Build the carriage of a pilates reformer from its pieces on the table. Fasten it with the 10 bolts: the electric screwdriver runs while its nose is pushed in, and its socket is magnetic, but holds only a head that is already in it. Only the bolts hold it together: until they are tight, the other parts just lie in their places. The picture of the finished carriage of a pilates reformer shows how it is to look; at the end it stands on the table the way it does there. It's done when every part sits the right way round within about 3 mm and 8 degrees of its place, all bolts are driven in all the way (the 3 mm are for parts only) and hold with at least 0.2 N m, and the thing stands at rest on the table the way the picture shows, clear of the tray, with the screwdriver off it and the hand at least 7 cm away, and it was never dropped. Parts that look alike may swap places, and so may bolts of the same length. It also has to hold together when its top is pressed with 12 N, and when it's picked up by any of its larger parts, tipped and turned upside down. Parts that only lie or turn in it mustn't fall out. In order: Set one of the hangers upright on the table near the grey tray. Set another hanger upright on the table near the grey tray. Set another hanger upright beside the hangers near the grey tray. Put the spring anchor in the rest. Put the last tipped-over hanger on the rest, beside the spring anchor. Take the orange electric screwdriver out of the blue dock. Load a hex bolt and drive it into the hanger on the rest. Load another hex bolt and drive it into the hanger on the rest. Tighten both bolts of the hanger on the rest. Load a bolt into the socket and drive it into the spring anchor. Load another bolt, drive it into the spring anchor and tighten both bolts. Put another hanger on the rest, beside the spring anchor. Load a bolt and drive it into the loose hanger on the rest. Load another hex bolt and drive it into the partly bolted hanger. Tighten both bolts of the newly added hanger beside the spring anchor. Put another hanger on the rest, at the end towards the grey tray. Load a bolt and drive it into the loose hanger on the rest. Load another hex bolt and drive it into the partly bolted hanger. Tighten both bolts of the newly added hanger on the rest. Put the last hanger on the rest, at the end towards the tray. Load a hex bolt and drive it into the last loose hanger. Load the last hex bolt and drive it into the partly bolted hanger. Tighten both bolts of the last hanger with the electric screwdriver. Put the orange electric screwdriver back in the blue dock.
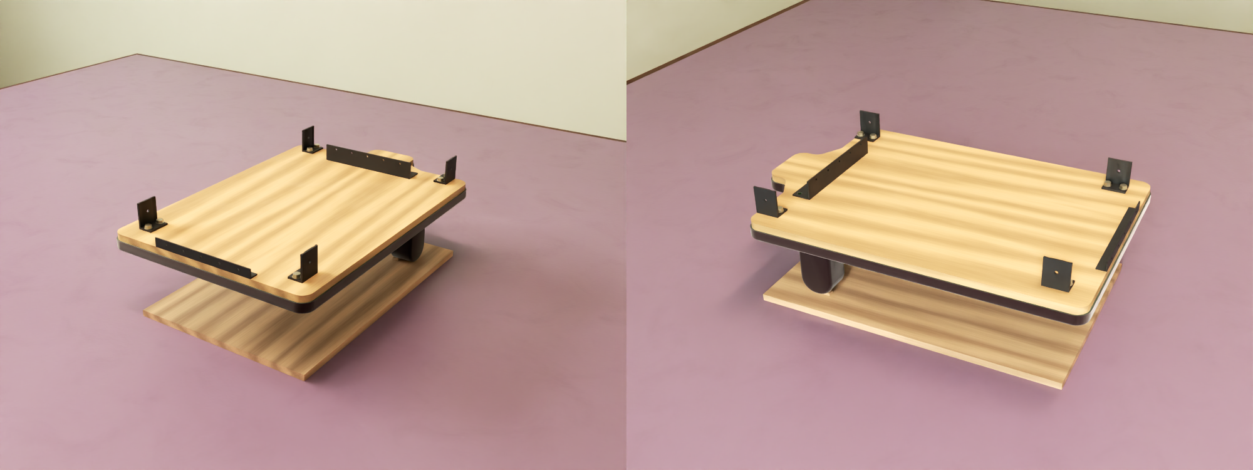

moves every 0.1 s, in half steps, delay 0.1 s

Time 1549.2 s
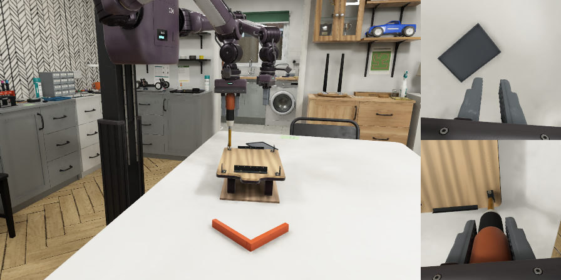C514 R518546520500600499401500513034e481440468 L562544587499600500460500409020e530451648

hold
hold
hold
hold
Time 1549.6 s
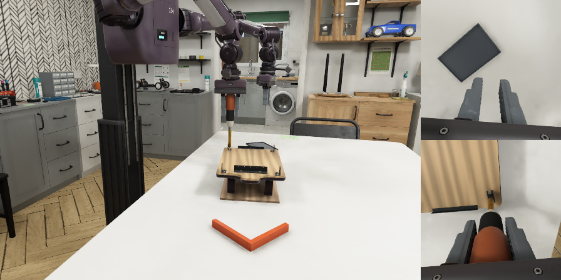C514 R518546520500600499401500513034e481440468 L562544587499600500460500409020e530451648

hold
hold
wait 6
R498496498
R500496498
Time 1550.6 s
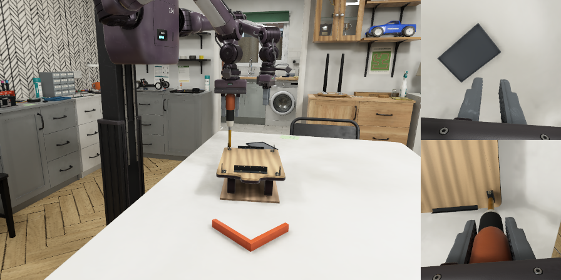C514 R518546520500600499401500513034e481440468 L562544587499600500460500409020e530451648

R500498498
hold
hold
hold
